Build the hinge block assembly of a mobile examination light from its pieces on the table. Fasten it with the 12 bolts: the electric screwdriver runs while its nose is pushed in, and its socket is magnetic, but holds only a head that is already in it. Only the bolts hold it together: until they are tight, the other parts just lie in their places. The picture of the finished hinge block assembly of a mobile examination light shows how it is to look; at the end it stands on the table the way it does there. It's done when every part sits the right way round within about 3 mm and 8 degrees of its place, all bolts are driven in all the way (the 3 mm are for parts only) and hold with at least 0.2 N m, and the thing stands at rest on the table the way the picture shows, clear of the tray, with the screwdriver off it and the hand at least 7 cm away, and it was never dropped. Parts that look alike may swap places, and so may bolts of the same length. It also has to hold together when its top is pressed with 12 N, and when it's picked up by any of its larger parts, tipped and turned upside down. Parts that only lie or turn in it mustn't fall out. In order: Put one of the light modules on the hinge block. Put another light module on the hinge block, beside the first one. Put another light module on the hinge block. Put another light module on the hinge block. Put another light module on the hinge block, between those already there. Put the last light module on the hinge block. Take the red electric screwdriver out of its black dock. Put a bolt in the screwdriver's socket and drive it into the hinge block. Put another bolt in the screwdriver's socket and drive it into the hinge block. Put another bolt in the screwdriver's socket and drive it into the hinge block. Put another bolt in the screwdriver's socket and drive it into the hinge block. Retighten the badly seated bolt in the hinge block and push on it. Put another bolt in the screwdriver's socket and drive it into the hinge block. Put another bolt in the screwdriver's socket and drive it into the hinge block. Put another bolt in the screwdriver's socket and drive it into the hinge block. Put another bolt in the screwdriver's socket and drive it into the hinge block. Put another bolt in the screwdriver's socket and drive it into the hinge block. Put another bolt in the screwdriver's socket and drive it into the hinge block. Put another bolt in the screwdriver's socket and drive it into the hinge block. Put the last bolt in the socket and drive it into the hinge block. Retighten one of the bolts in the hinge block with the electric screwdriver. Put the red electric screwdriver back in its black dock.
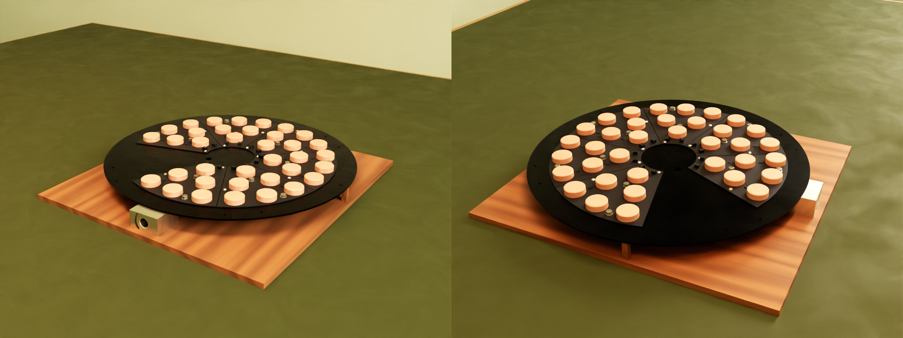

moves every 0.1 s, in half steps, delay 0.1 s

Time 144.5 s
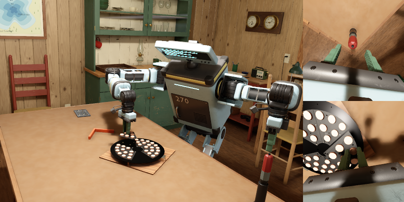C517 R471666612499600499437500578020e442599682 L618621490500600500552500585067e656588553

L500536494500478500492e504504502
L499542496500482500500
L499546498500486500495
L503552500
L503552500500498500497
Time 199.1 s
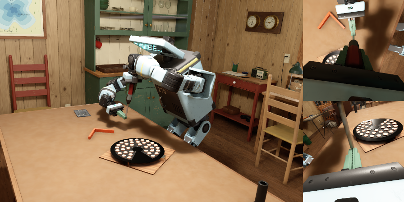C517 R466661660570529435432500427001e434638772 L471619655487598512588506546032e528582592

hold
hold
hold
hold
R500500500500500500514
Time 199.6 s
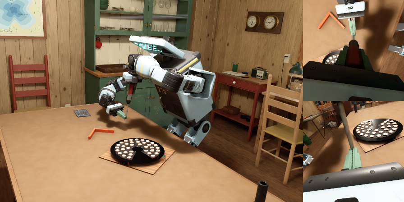C517 R466661660570529435432500427001e434638772 L471619655487598512588506547032e528582592

R500500500500500500508
hold
hold
L500494500
L500490500
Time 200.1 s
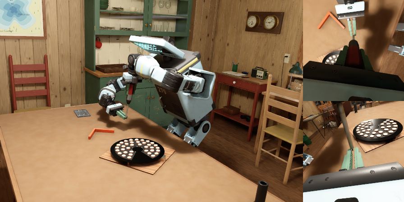C517 R466661660570529435432500427008e434638772 L471619655487598512588506547032e528582592

L502484499
L503478497
R495502504501500502500 L503478497
R488502513505500503500 L502482499
R474504525509500508500 L503490495
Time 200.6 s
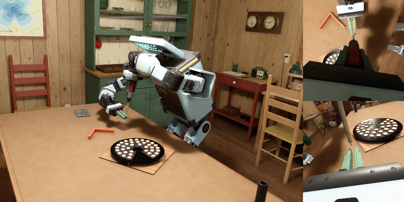C517 R465661661570531435432501427008e434637773 L472615655487598512588506547032e529580592

R459506538515500511500 L509498486500496500500
R443508553520502514500 L519504470500492497500e530500482
R432510565524502519500e485446540 L529508454500490497500
R427512572528502520500 L540508439499486496500
R423508570527502522500 L548510424498482494500
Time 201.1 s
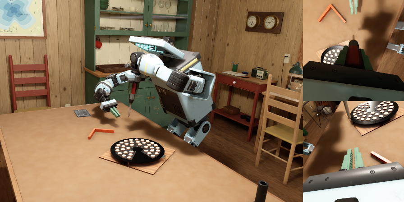C517 R449663676562553442430504429008e430625783 L478616645488599511584505554032e538580587

R427516572528502520500 L552520417499480493500
R423510573528502520500 L551514416499480493500
R424512574528502520500 L551514416498480494500
R423512576528504523500 L551514416498480494500
R421510574528504523500e499464520 L551514416498480494500
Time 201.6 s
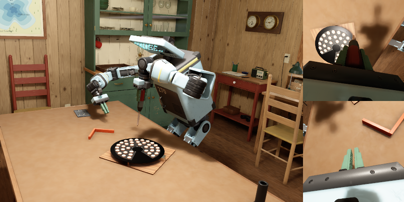C517 R428667697548577458427509433008e430616791 L492621621492599507573501569032e560586578

R421508571527504522500 L551512416496480493500
R420508573525504523500 L551512416498480494500
R423510576528504523500 L551514416496478495500
R423508576528504523500 L552514417496480495500e569510500
R420506575525504523500 L554516419498480494500
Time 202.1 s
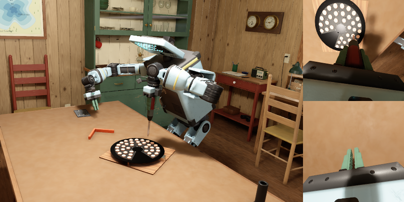C517 R407669718528594479422510438008e430609795 L506626598496600503558499582032e580591576

R420506575525504523500 L548518427496482495500
R420508575527504524500 L538526435496484495500
R421506574524506524500 L527528452497488497500
R423506573524506524500e498486501 L518528471499492498500
R421506571525504526500 L509524486
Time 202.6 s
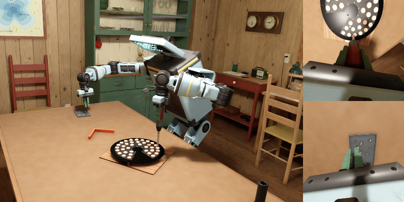C517 R385671739506600501417506444008e430605796 L516633582499600501546499589032e591594578

R423508570524504524500 L503518495
R430514563521504521500 L500510500
R444524551517504520500
R461532537513502515500
R477538520508500509500
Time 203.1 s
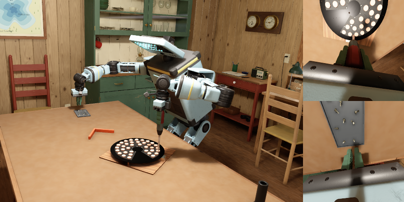C517 R368676755489597519415500448008e430606795 L516636582499600501546500589032e592595578

R489534509
R497524503
R500512500
hold
hold
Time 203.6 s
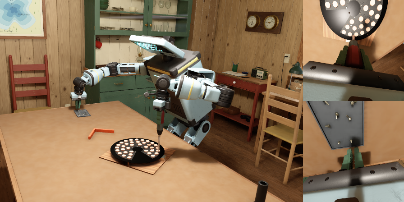C517 R367682756487597521415500448008e430608794 L516636582499600501546500589032e592595578

hold
hold
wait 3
L500500500
L500502500
L499504498499500498500
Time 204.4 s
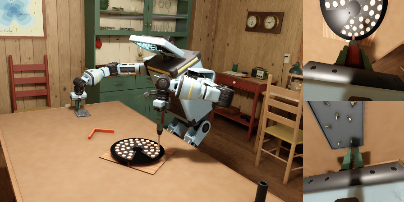C517 R367682756487597521415500448008e430608794 L516637582499600501546500589032e592595578

L499506498
L500508500
L501506502
L500506500
L500506500
